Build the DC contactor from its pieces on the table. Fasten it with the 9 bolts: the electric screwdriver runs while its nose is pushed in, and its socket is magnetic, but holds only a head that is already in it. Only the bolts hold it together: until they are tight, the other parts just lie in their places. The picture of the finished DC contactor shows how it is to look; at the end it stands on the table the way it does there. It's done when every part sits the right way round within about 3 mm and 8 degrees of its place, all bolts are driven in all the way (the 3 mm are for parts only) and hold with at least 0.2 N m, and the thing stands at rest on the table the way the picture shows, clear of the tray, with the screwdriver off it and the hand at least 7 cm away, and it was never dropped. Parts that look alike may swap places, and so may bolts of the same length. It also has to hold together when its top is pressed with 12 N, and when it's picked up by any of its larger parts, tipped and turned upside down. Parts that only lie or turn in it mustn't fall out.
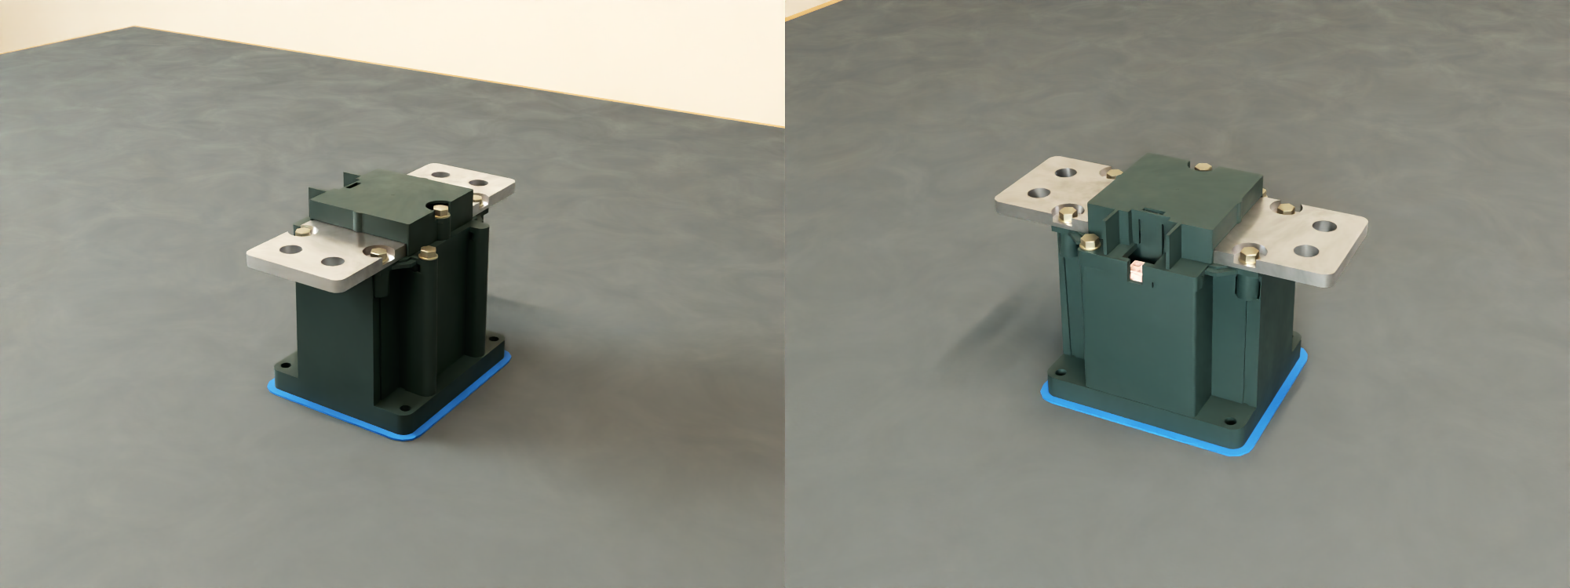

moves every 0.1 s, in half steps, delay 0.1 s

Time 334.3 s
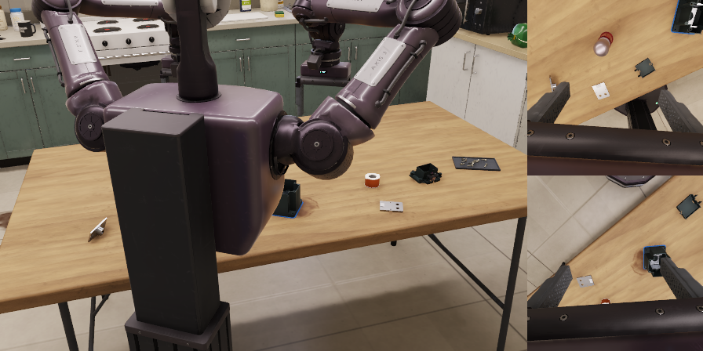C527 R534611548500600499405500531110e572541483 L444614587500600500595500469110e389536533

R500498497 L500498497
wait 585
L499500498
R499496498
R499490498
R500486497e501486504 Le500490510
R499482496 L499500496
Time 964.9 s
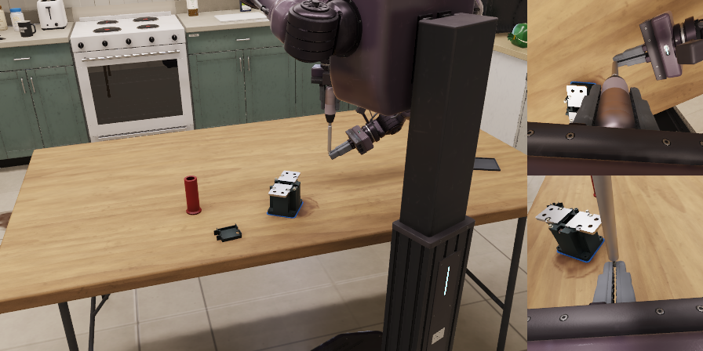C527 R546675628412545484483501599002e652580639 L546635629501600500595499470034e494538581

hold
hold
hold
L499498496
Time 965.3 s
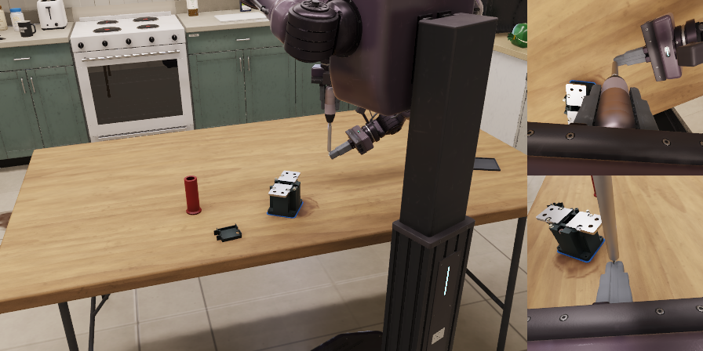C527 R546675628412546484483501599000e652580639 L546634629500600501596500471034e494538581

hold
L499498496497500500500
hold
hold
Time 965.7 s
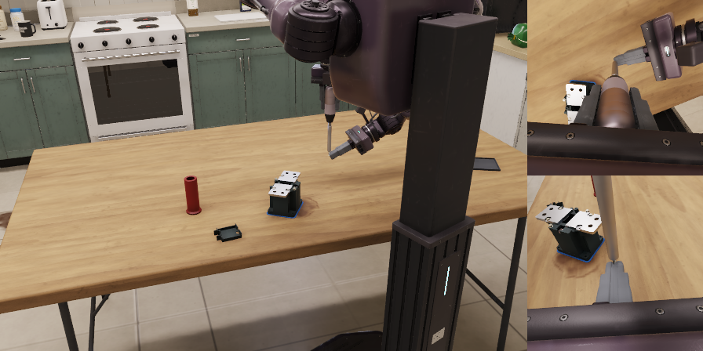C527 R546675628412546484483501599000e652580639 L546634629501600500596499471034e494538581

hold
L499498496500500500500
hold
L499498496
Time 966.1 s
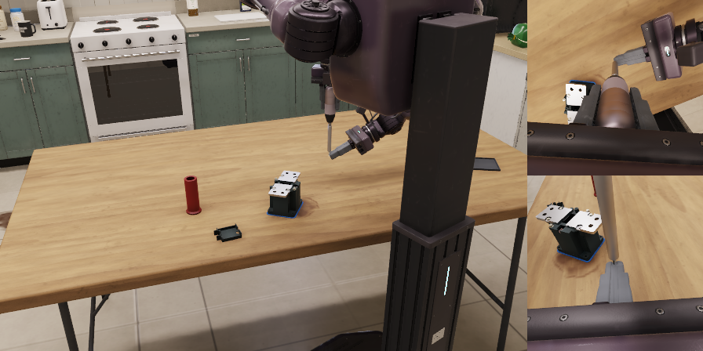C527 R547675628412546484483501599000e652580639 L546634629501600500596499471034e494538582

hold
hold
hold
hold
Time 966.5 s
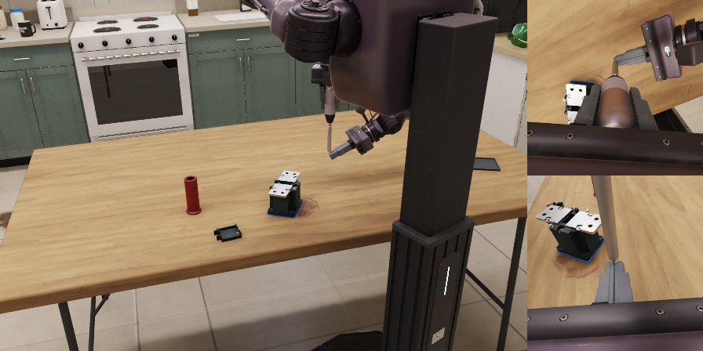C527 R546675628412546484483501598000e651580639 L546634629500600500596500471034e494538581

hold
hold
hold
hold
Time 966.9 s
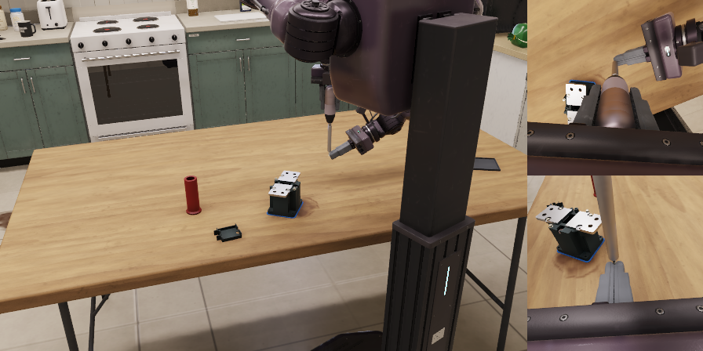C527 R547675628412545484483501599000e652580639 L546634629501600500596499471034e494538582

hold
hold
hold
hold
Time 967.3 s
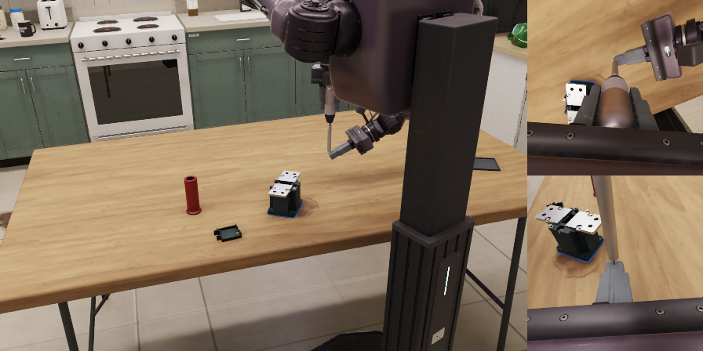C527 R546675628412546484483501599000e652580639 L546634629501600500596499471034e494538582

hold
hold
hold
hold
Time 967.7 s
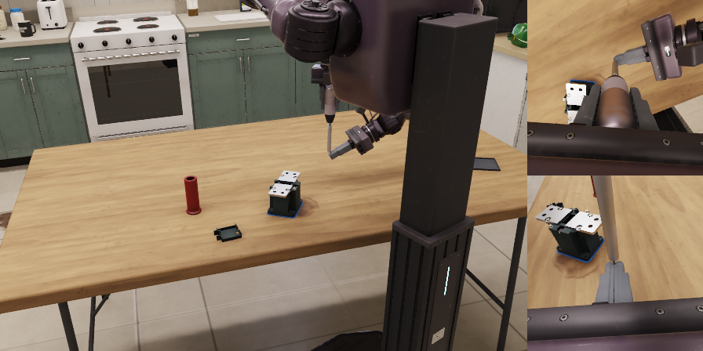C527 R546675628412545484483501599000e652580639 L546634629500600500596500471034e495538582

hold
hold
hold
hold
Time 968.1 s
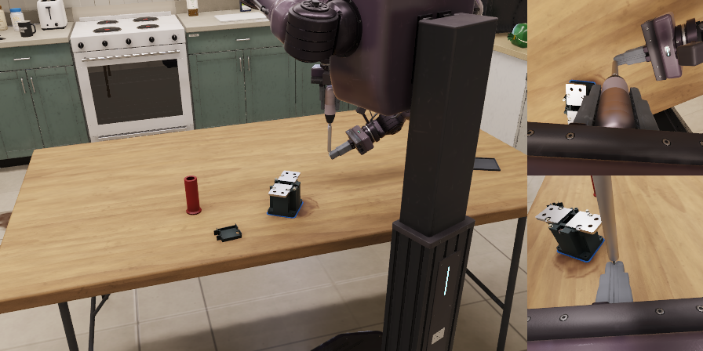C527 R547675628412545484483501599000e652580639 L546635629501600500596499471034e494538582

hold
hold
hold
hold
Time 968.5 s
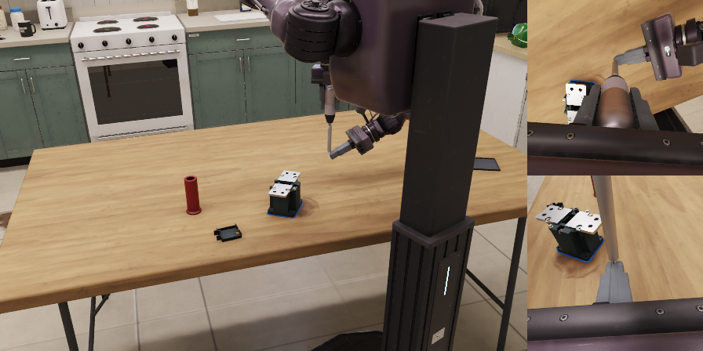C527 R547675628412545484483501599000e652580639 L546634629500600500596500471034e494538582

hold
hold
hold
hold
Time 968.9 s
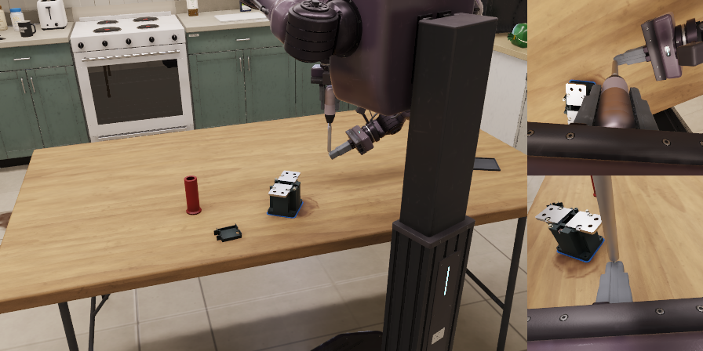C527 R546675628412546484483501599000e652580639 L546634629501600500596499471034e494538582

hold
hold
hold
hold
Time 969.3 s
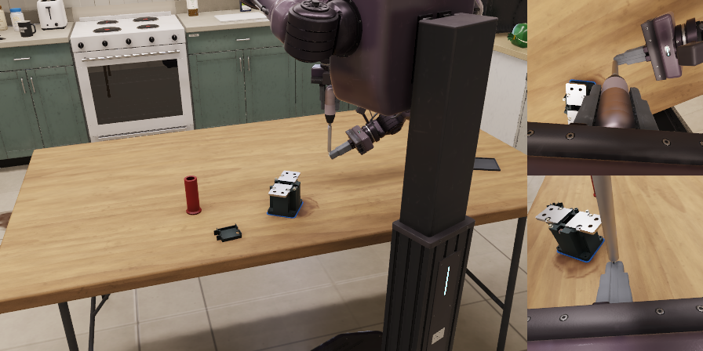C527 R546675628412545484483501599000e652580639 L546634629501600499596499471034e494538582

hold
hold
hold
hold
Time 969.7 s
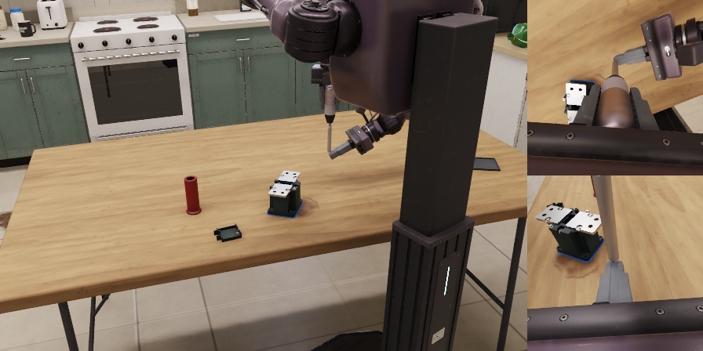C527 R546675628412545484483501599000e652580639 L546634629501600499596499471034e494538582

L499498496502500499500
hold
R499498496
hold
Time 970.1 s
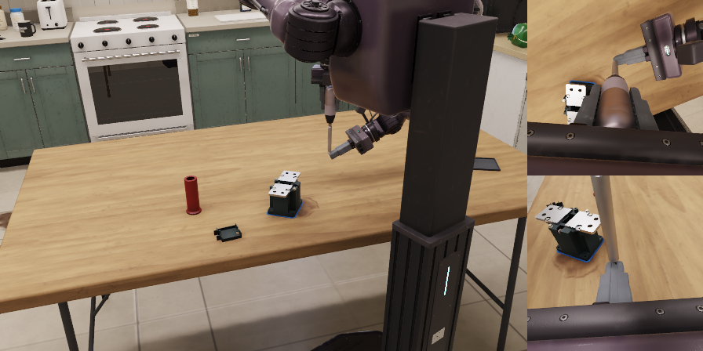C527 R546675628412546484483501599000e652580639 L546635628501600500596499471034e494538581

L500496497
hold
hold
hold
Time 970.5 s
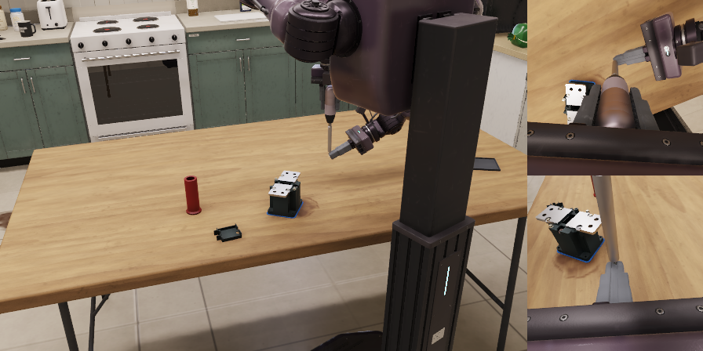C527 R546675628412545484483501599000e652580639 L546634628501600500596499471034e494538581

hold
L500498497
hold
hold
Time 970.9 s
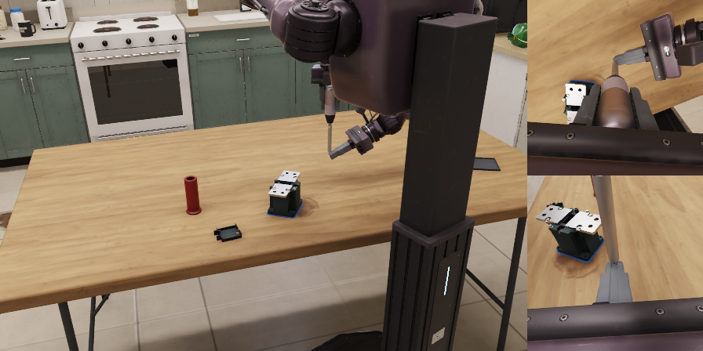C527 R546675628412546484483501599000e651580639 L546635628501600500596499471034e494538581

L498496497
hold
hold
L500498497501500502500
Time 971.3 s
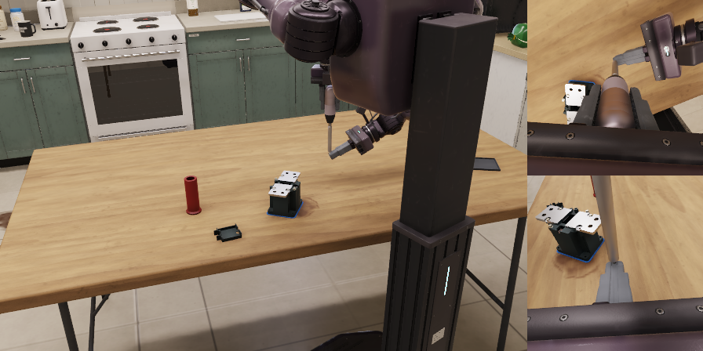C527 R546675628412545484483501599000e652580639 L546634628501600500596499471034e494538581

L500498497
hold
hold
hold
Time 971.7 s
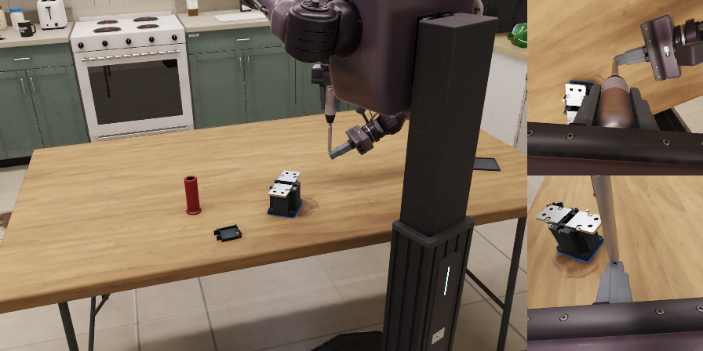C527 R546675628412546484483501599000e651580639 L546634628501600500596499471034e494538581

hold
hold
hold
hold
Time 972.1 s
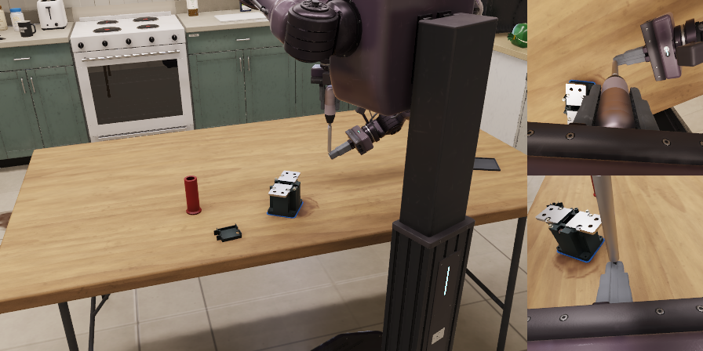C527 R546675628412546484483501599000e651580639 L546634628501600500596499471034e494538581

hold
hold
hold
hold
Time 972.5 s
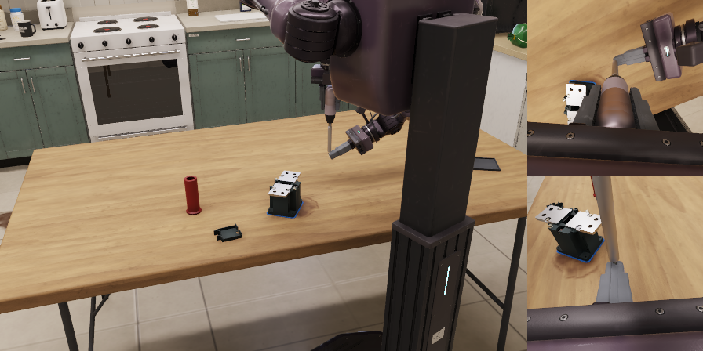C527 R546675628412545484483501599000e651580639 L546635628501600500596499471034e494538581

hold
hold
hold
hold
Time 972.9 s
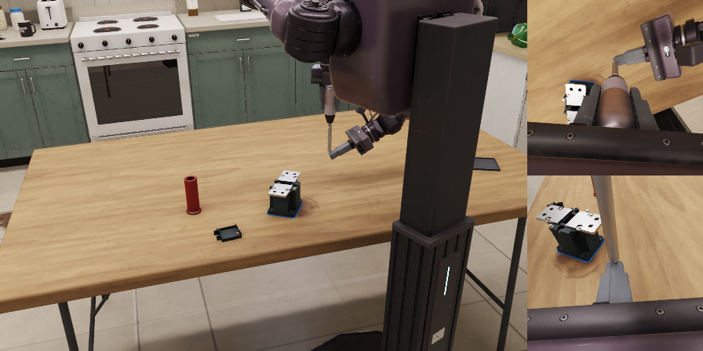C527 R546675628412546484483501599000e651580639 L546634628501600500596499471034e494538581

hold
hold
hold
hold
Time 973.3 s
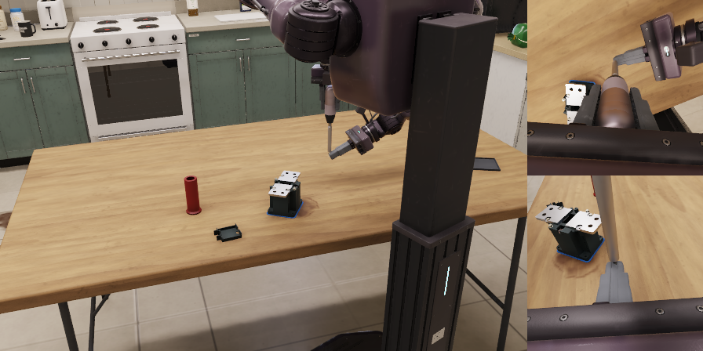C527 R546675628412546484483501599000e651580639 L546634628501600500596499471034e494538581

hold
hold
hold
hold
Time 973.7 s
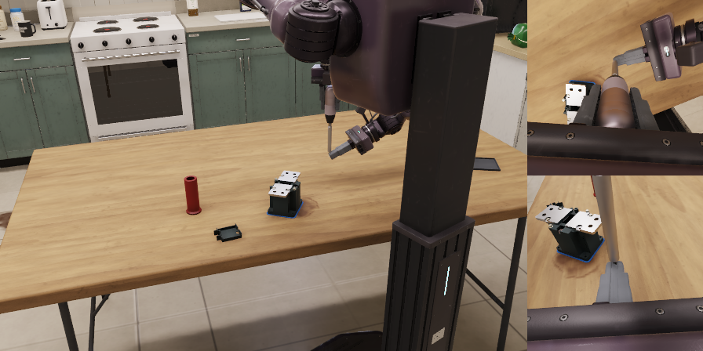C527 R546675628412546484483501599000e651580639 L546634628501600500596499471034e494538581

hold
hold
hold
hold
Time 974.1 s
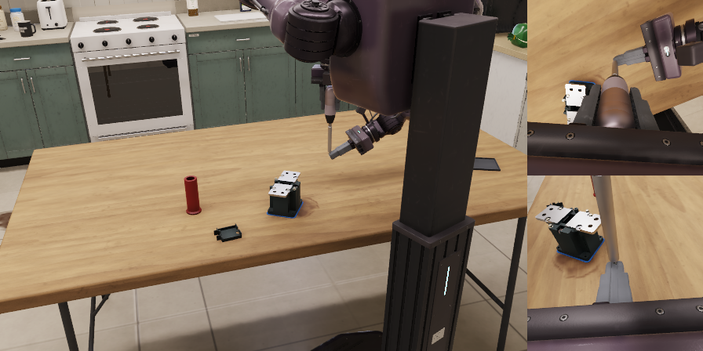C527 R546675628412546484483501599000e652580639 L546634628501600501596499471034e494538581

hold
hold
hold
hold
